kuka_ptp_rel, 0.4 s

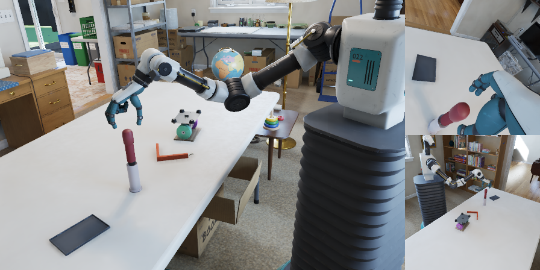R joints 41 38 82 30 -82 11, 582 -505 263, 8 3 -100, 95 -29 7, 64, tips 15 7 124, 24 86 126, 6 87 125, -10 41 66, -21 39 60. Torso joints 357. Base. Camera 959 462 682, -52 -74 -43, -80 59 -4

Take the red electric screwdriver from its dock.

PTP_REL {A1 -4.27, A2 -1.53, A3 -2.83, A4 -0.19, A5 7.17, A6 -2.04}
GRIP(64.0)
